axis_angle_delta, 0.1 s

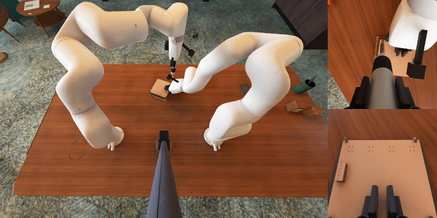R 413 -27 57, 31 71 -64, 92 -40 0, 10. L 467 -58 257, 0 0 -100, -96 26 0, 31. Camera -100 0 786, 42 0 -91, 0 -100 0

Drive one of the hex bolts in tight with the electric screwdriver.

right position: -0.2 -0.1 -0.4; rotation: -0.62 0.79 -0.01 0.5
left position: 0.0 0.0 0.1; gripper: 0.0
